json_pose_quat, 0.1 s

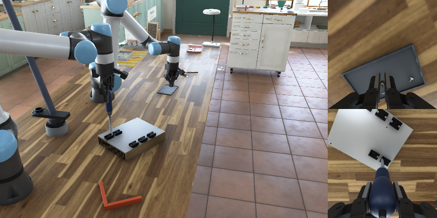R 311 -50 253, 0 -2 -100, 0 -100 2, 34. L 452 623 56, -5 1 -100, -54 -84 2, 6. Camera 802 -1122 781, -20 87 -46, 97 22 0
{"right": {"position": [0.311, -0.050, 0.253], "rotation": [0.008, 1.000, 0.001, 0.001], "gripper": 0.034}, "left": {"position": [0.452, 0.623, 0.056], "rotation": [0.000, 0.959, -0.284, -0.027], "gripper": 0.006}}

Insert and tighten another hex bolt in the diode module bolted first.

{"right": {"position": [0.311, -0.050, 0.263], "rotation": [0.009, 1.000, 0.001, 0.000], "gripper": 0.024}, "left": {"position": [0.448, 0.583, 0.068], "rotation": [0.022, 0.932, -0.358, -0.058], "gripper": 0.007}}
